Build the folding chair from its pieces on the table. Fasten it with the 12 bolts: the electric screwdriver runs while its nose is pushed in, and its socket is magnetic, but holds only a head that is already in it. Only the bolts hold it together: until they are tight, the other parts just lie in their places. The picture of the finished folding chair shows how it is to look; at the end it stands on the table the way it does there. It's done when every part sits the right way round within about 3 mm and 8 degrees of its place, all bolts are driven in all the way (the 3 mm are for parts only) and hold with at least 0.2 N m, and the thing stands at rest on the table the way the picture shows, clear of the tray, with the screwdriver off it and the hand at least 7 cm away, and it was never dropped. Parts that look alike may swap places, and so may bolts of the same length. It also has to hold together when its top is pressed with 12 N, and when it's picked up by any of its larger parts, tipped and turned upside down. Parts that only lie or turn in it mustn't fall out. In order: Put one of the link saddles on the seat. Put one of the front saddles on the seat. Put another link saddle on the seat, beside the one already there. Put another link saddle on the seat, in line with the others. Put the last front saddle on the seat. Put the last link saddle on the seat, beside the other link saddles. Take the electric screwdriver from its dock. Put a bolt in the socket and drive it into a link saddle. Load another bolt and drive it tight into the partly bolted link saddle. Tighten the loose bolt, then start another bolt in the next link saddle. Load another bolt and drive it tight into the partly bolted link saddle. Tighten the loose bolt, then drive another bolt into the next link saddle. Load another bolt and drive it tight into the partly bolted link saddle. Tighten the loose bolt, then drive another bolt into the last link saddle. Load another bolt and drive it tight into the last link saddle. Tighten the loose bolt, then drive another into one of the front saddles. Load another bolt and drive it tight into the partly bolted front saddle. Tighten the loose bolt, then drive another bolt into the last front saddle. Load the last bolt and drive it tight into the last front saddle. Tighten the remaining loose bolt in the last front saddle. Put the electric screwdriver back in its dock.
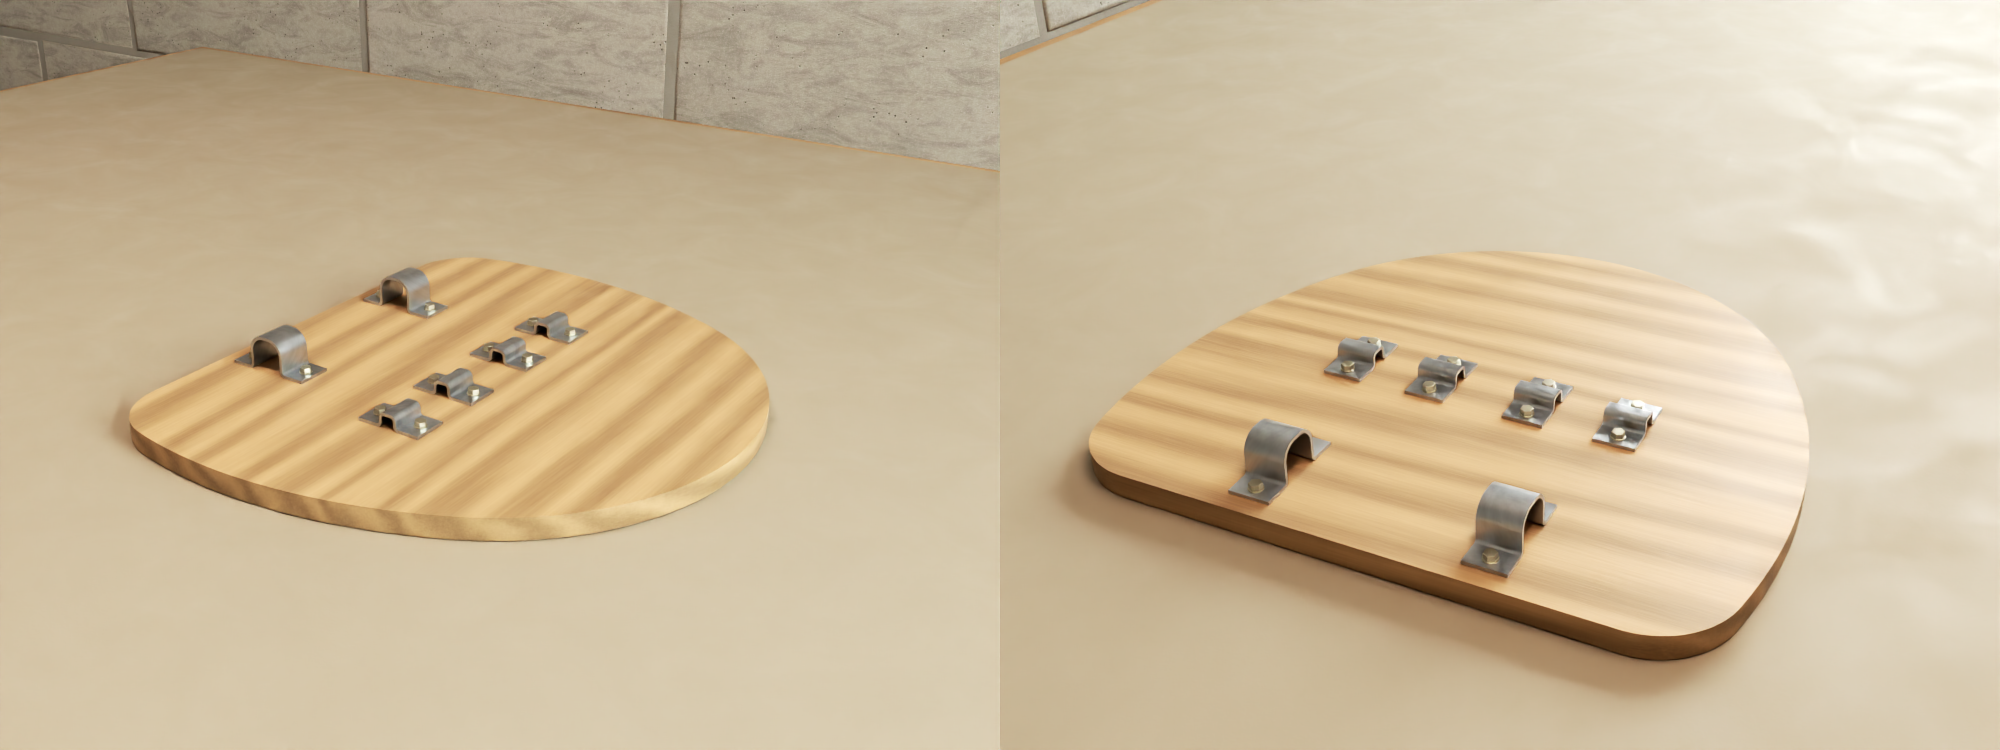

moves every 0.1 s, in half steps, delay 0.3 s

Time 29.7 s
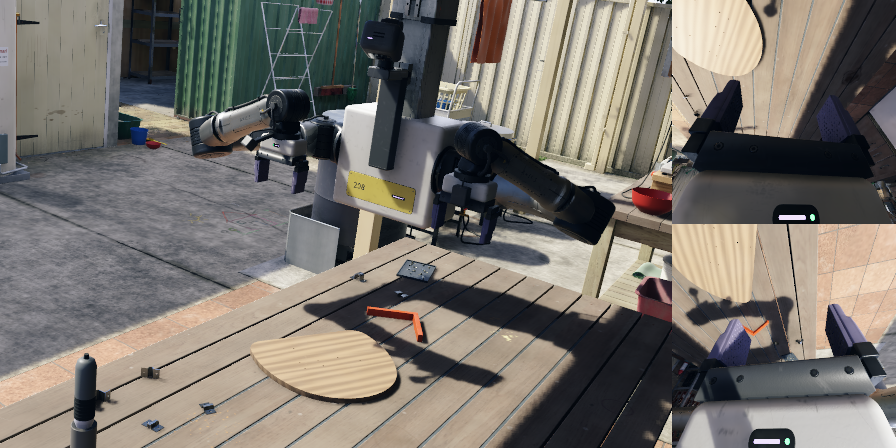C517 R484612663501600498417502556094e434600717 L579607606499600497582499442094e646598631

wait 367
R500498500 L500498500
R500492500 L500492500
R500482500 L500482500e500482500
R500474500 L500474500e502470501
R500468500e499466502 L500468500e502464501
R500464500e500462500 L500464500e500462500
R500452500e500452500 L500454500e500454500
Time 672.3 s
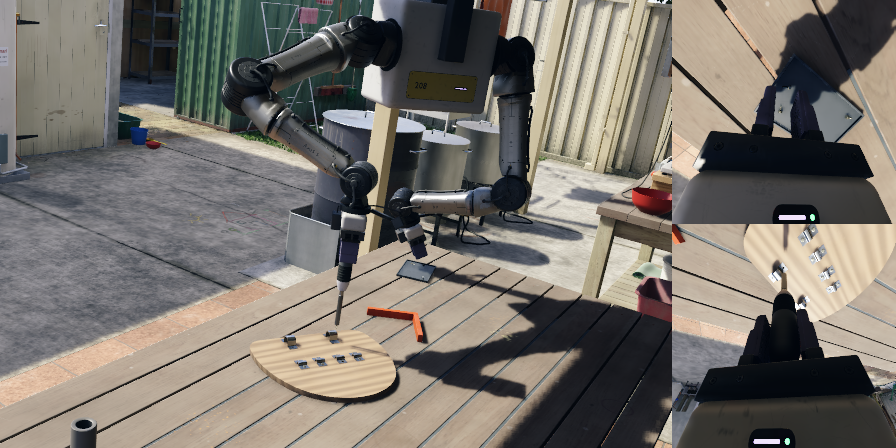C517 R524644645500600501501501400031e458559671 L593688800543590507515501401022e642623767

hold
hold
hold
hold
hold
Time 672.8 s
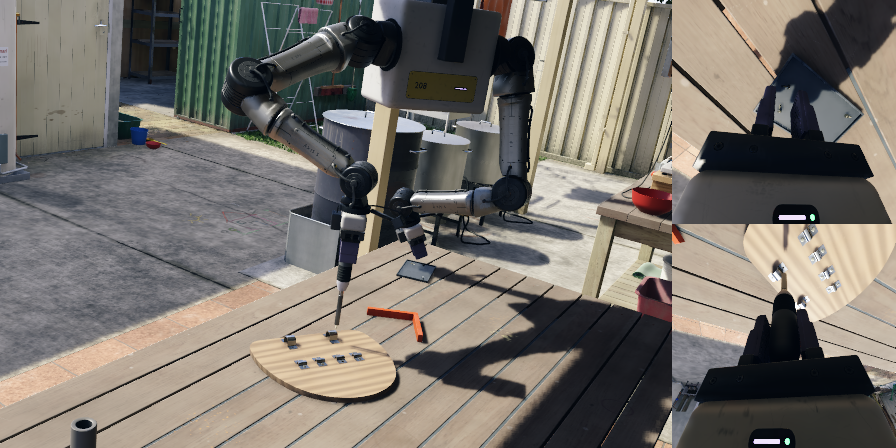C517 R524644645500600501501501400031e458559671 L593688799542590507514500401022e642623767

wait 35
L498500499500500500494e502502507
R500504500
R502510501 L500502500e505502516
R503518500 L500506500
R503524500 L502508501e505502519
R500524500 L501508498500500500494e506502522
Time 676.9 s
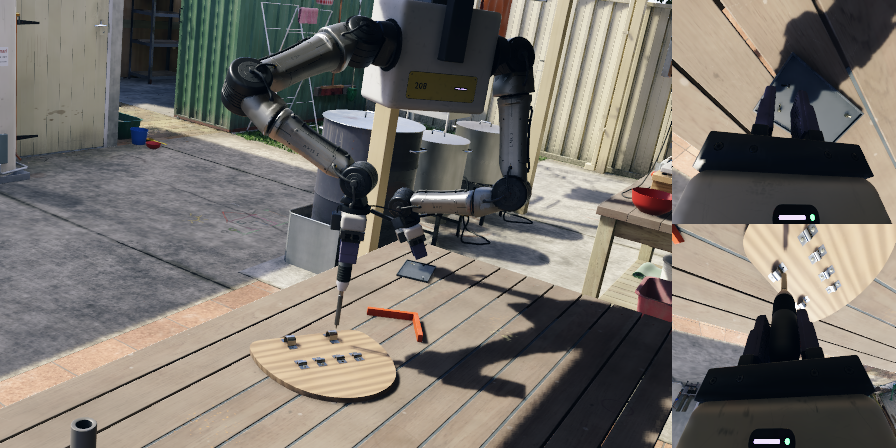C517 R524645645500600501501501400031e459560671 L593688799542590507514500401022e643623768

R499520502 L500508500
R499514502 L500512500e502502517
R500508500 L501514498
R500504500 L503512500e504502521
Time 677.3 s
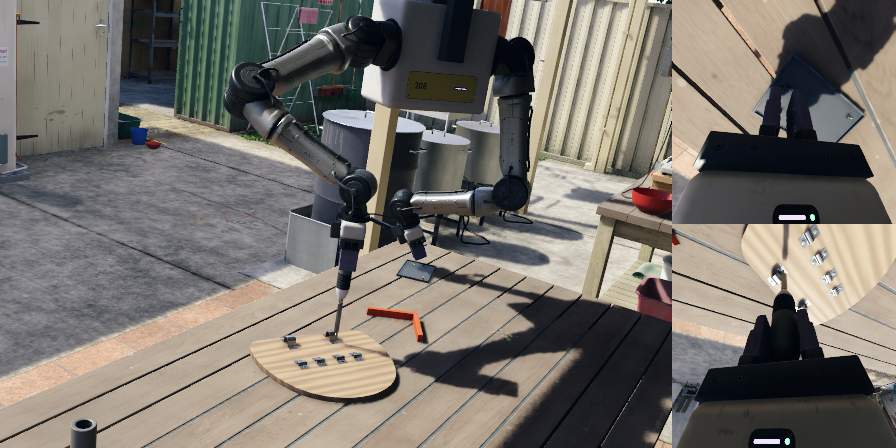C517 R524650645500600501501501400031e460563671 L593689799543590507515501401010e644623772

R502502501 L498510499
R500502500 L499508502500500500503e501500521
hold
R501500498 L502502501e503500515
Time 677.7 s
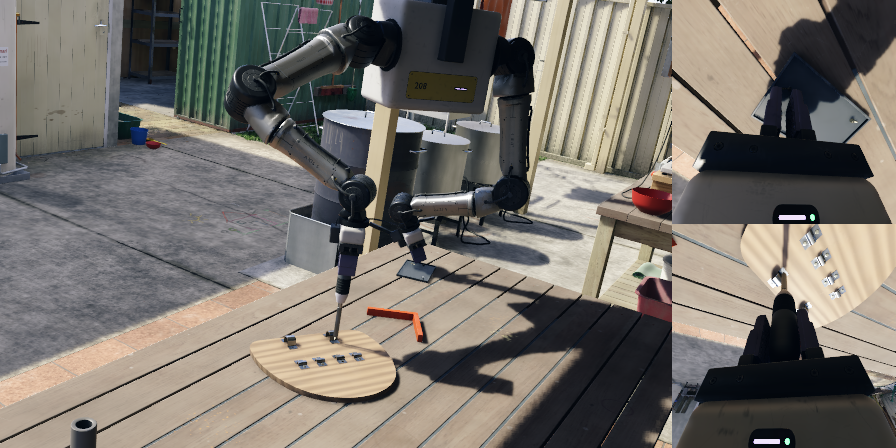C517 R524652645500600501501501400031e461564671 L593692799543590507515501401010e644624776

R502502501 L500504500499500502496
hold
R500500500 L498502499
L500504497500500500504
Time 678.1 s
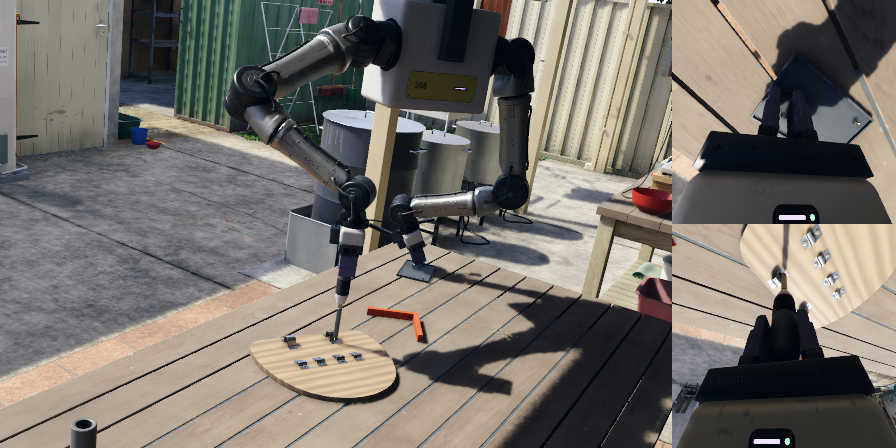C517 R525653645500600501501501400031e461564670 L593693800543590507515501401013e645624779

hold
R500500500 L500502500
L500502500500500500497
hold
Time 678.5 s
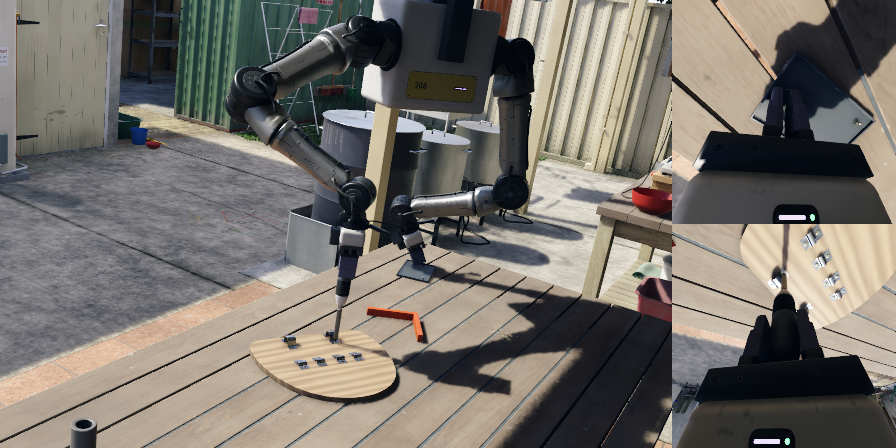C517 R525653645500600501501501400031e461564670 L593694799542590507515501401007e644624779

hold
hold
L500502500500500500497
hold
hold
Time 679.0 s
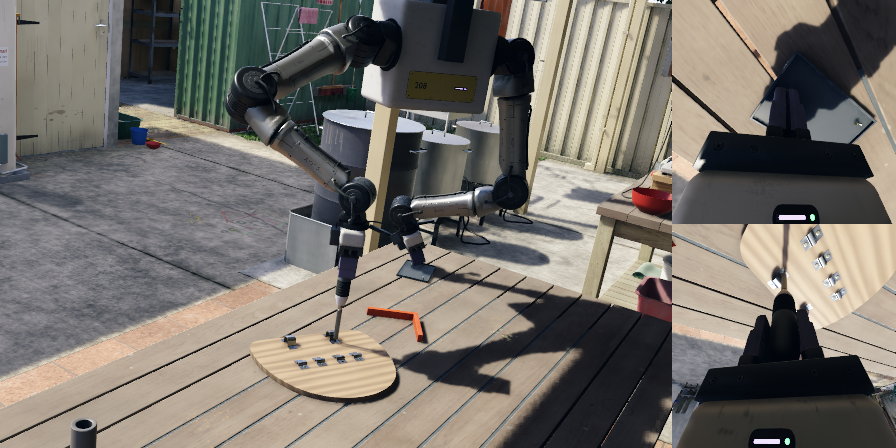C517 R525653645500600501501501400031e461564670 L593694799542590507515501401002e644624779

L500502500500500500504
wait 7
R498498499
hold
hold
R498500499
hold
hold
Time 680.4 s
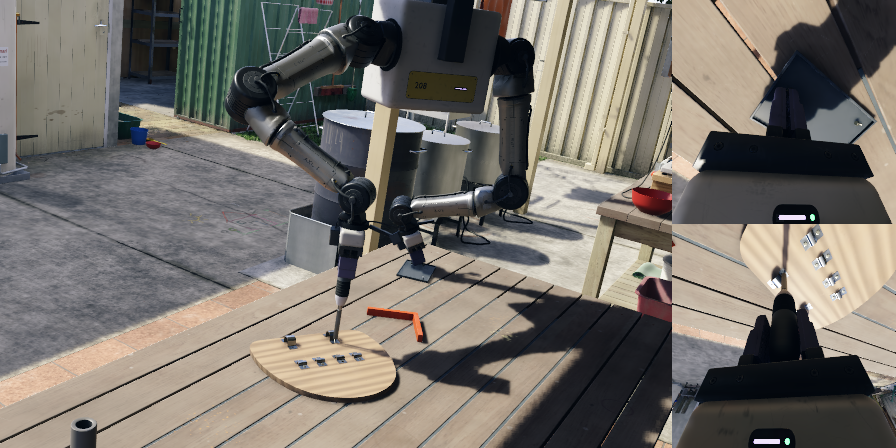C517 R524653645500600501501501400031e461564670 L593694799542590507515500401002e644624779

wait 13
R500500500 L500500500
R500502500 L500496500
R500506500 L500488500
R500508500 L503478500
R500508500 L502474501
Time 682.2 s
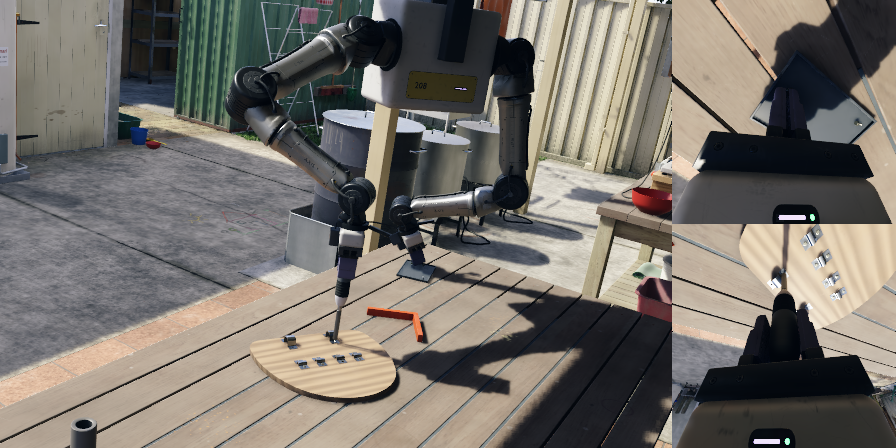C517 R524654645500600501501501400031e461564670 L593694800542590507515501401002e645624779

R500508500 L502472501
L502476501
R499506502 L500484500
L500492500
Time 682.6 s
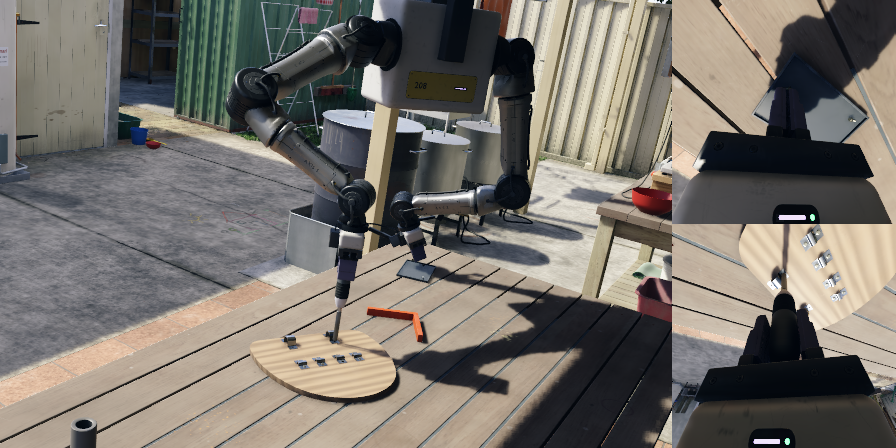C517 R524655645500600502501502400031e462565670 L593689800542591507515501401002e647623779

L499496502
hold
hold
L500500500
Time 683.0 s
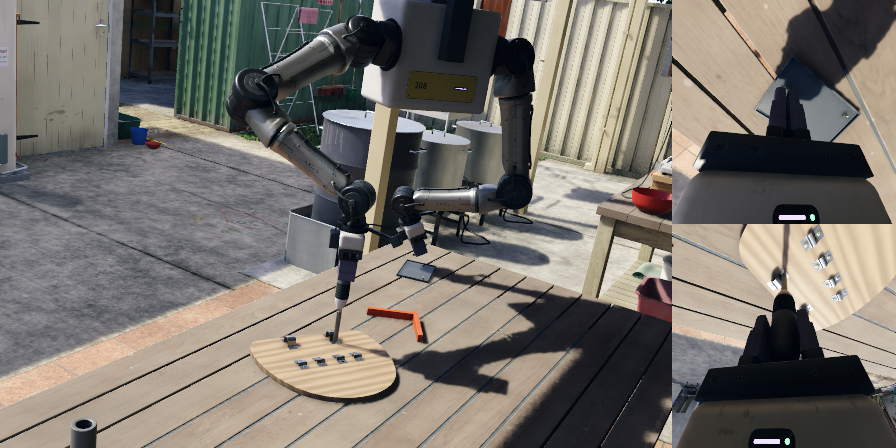C517 R525655645500600502501502400031e462565670 L593686800542590507515501401002e647623779

hold
hold
hold
hold
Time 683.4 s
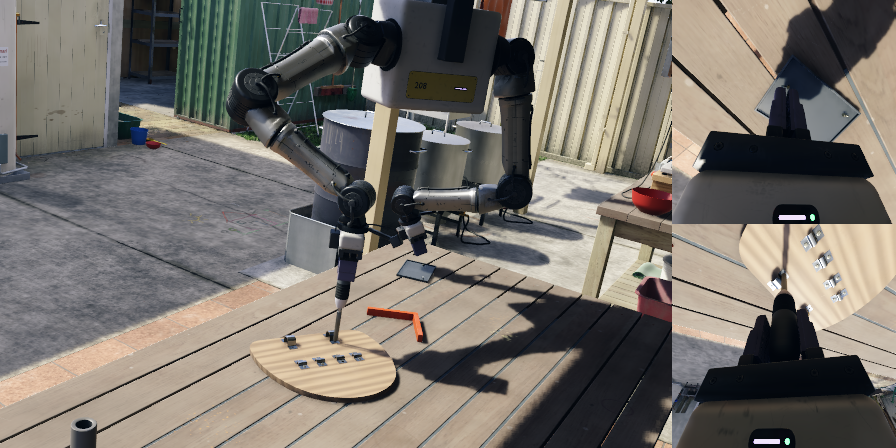C517 R525655645500600502501502400031e462565670 L593686800542590507515501401002e647623779

R499502502
R499480502
R499450502
R497442500
